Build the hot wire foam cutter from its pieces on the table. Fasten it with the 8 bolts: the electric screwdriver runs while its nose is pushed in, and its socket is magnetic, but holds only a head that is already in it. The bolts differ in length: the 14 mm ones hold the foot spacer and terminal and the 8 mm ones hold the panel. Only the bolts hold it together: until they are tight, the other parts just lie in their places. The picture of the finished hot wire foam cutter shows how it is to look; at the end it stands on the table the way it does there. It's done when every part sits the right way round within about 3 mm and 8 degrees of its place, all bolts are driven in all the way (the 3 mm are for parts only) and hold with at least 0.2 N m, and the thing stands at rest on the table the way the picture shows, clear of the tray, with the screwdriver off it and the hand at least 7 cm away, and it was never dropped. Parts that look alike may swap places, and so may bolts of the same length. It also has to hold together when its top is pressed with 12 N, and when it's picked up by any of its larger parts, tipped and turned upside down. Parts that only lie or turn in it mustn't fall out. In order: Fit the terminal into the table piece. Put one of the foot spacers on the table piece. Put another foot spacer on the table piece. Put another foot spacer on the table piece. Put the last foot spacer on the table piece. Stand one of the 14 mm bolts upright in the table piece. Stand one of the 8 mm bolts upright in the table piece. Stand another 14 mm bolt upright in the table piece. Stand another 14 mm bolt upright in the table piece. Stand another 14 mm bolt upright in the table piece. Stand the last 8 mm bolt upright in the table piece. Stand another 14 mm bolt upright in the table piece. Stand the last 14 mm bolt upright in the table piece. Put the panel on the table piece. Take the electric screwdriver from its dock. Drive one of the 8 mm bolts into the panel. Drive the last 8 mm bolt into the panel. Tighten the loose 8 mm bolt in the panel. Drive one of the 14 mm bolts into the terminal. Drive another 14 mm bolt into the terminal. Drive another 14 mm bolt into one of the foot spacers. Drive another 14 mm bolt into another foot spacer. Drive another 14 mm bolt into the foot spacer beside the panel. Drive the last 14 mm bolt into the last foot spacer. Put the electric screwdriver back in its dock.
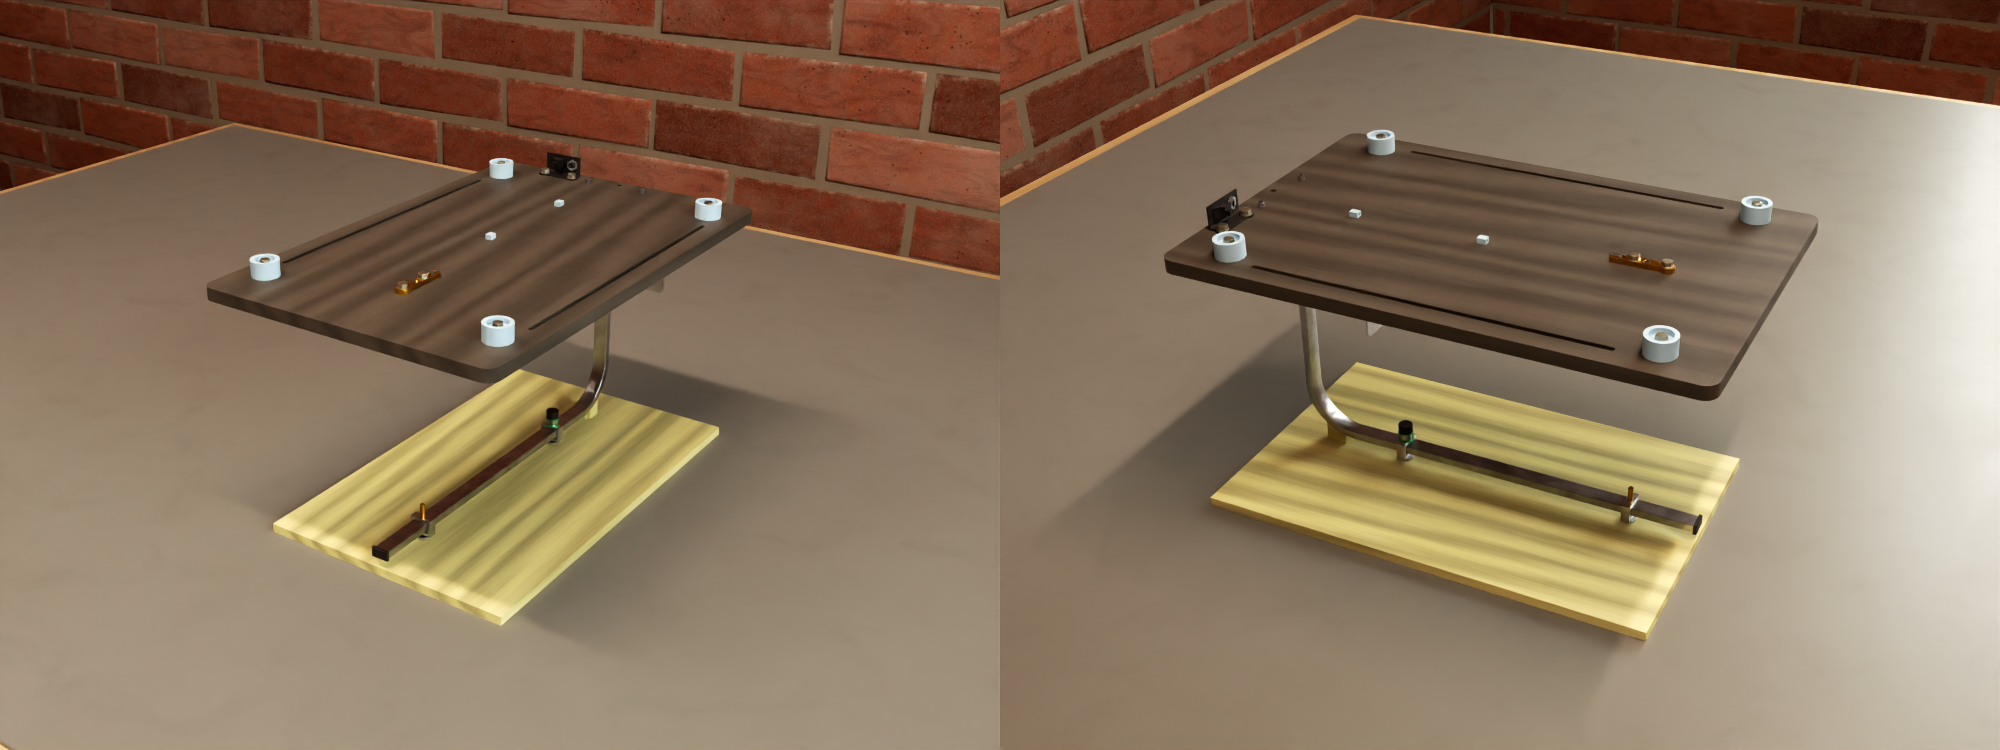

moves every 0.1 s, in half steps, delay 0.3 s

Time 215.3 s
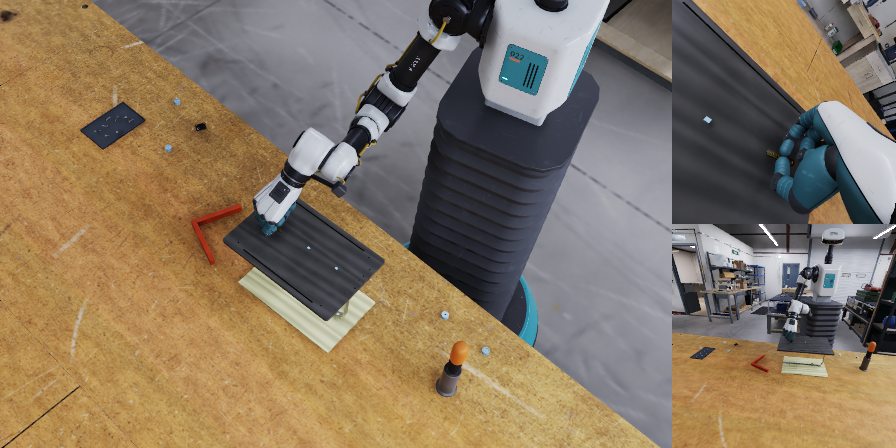C555 R484883518488599508435498424000t518537606i519553608m507544568r490541560l479540555e548862594

R504498500
R504498498498502498500
hold
R502498496
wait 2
R504498502
R506498503
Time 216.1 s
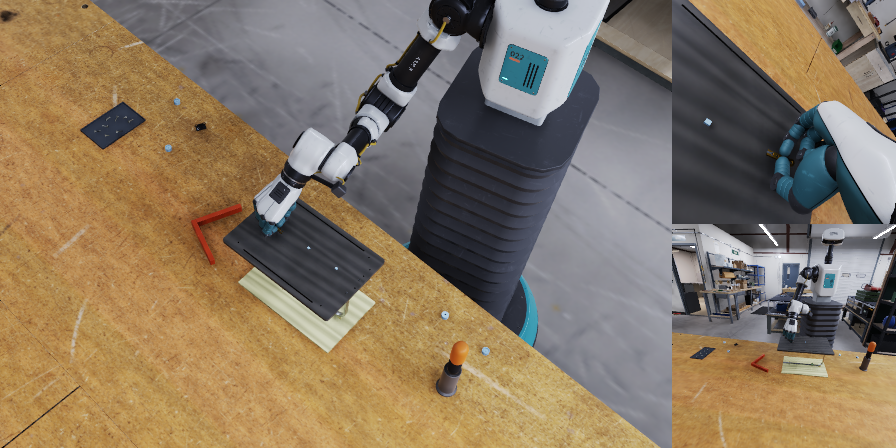C555 R485883517489599507434498425000t518537606i520553608m507544568r490541560l479540555e548862594

hold
R504498502
hold
R502500498
R502498496
